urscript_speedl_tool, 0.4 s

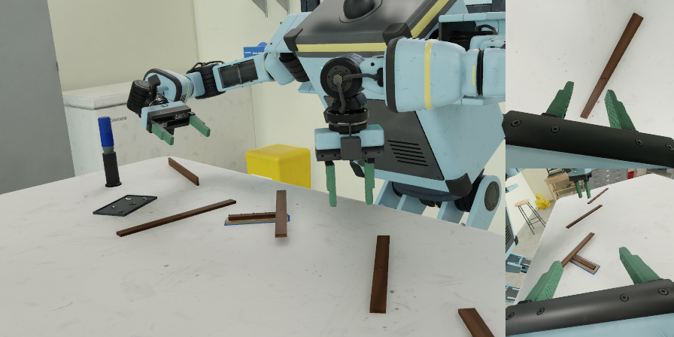R -173 261 1404, 59 37 -72, -78 0 -63, 90. L 142 320 1013, 0 100 1, 100 0 -4, 50. Base. Camera 453, -2 24 97, 100 8 0

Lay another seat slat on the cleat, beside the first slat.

speedl(in_tool([0.000, 0.000, 0.000, 0.00, 0.00, 0.00]), a=5) # right
rq_move(46) # right
speedl(in_tool([-0.208, 0.090, 0.001, 0.00, 0.00, 0.00]), a=5) # left
rq_move(138) # left
set_base([0.000, 0.000, 0.000])
